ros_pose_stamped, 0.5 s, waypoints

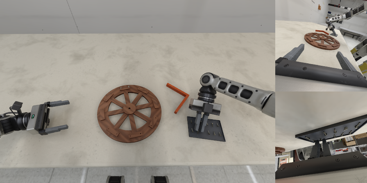R 310 -266 22, -75 19 -63, -25 -97 0, 11. L 355 309 65, 27 -96 -11, -96 -27 0, 109. Base. Head 0 53. Camera 114 0 545, 60 0 -80, 0 -100 0
right_pose: {position: {x: 0.3098, y: -0.2659, z: 0.0223}, orientation: {x: -0.896, y: 0.112, z: 0.426, w: 0.055}}
right_gripper: {position: 0.0110}
left_pose: {position: {x: 0.3545, y: 0.3085, z: 0.0651}, orientation: {x: 0.594, y: -0.447, z: 0.533, w: 0.404}}
left_gripper: {position: 0.1089}
base: {forward: 0.0000, left: 0.0000, turn_left: 0.000}
head: {pan: 0.001, tilt: 0.925}

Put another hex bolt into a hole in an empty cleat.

right_pose: {position: {x: 0.3054, y: -0.2661, z: 0.0173}, orientation: {x: -0.896, y: 0.112, z: 0.425, w: 0.055}}
left_pose: {position: {x: 0.3549, y: 0.3082, z: 0.0655}, orientation: {x: 0.594, y: -0.447, z: 0.533, w: 0.404}}
base: {forward: -0.0001, left: 0.0000, turn_left: 0.000}
head: {pan: 0.000, tilt: 0.925}
